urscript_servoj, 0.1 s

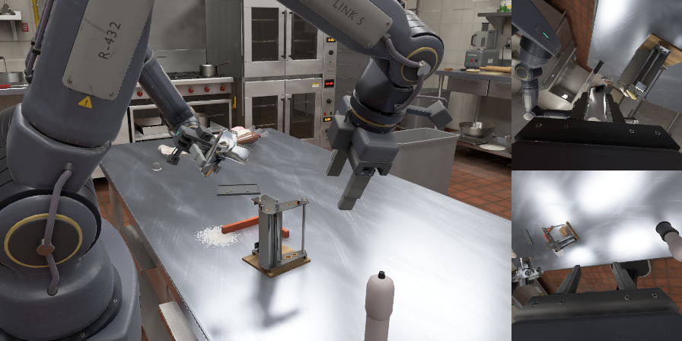R joints 1 21 -5 95 11 65 6, 461 -193 312, 0 46 -89, -29 -85 -44, 60. L joints 32 43 -7 89 41 90 63, 423 262 229, -4 -95 -30, 88 12 -47, 32. Torso joints 565. Base. Camera 70 -699 529, 42 86 -30, 90 -45 0
servoj([0.0196, 0.3633, -0.0933, 1.6653, 0.1833, 1.1294, 0.1084]) # right
rq_move(116) # right
servoj([0.5584, 0.7486, -0.1225, 1.5601, 0.7158, 1.5700, 1.0934]) # left
rq_move(180) # left
set_torso([0.565])
set_base([0.000, 0.000, 0.0000])

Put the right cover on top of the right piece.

servoj([0.0480, 0.3934, -0.0451, 1.6579, 0.3387, 1.1331, 0.0951]) # right
servoj([0.5496, 0.7732, -0.0520, 1.6366, 0.8275, 1.5835, 1.0764]) # left
rq_move(202) # left
